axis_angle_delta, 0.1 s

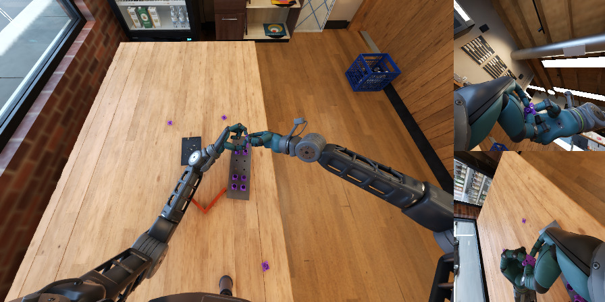R 516 -24 177, -11 99 -12, 67 -1 -74, 9, tips 18 30 106, 18 64 108, 7 44 67, -10 41 60. L 522 -38 179, 8 -99 7, -76 -11 -64, 8, tips 18 -30 107, 19 -62 108, 6 -45 63, -10 -43 56. Base. Head 7 65. Camera 220 7 687, 42 5 -91, 12 -99 0

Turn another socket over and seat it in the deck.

right position: 0.0 0.0 0.0; gripper: 0.6; thumb: 0.0 0.1 -0.1; index: 0.1 -0.2 -0.1; middle: 0.0 0.0 0.0; ring: 0.0 0.0 0.0
left position: 0.0 0.0 0.0; gripper: 0.8; thumb: 0.0 0.1 0.0; index: 0.0 0.1 0.0; middle: 0.0 0.0 0.1; ring: 0.0 0.0 0.0
base: 0.0 0.0 0.0
